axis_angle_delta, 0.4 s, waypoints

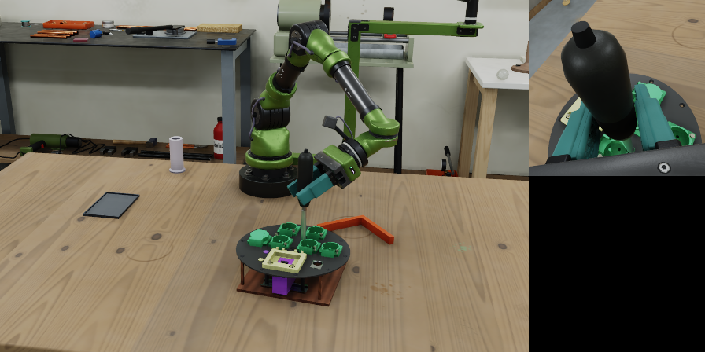R 468 129 943, 43 -75 -50, -87 -50 -1, 36. Camera 1726 242 1466, -92 -14 -36, -15 99 1

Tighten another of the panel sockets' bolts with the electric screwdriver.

position: 0.0 -0.1 -0.4; rotation: -0.97 0.05 -0.24 0.1; gripper: 0.0
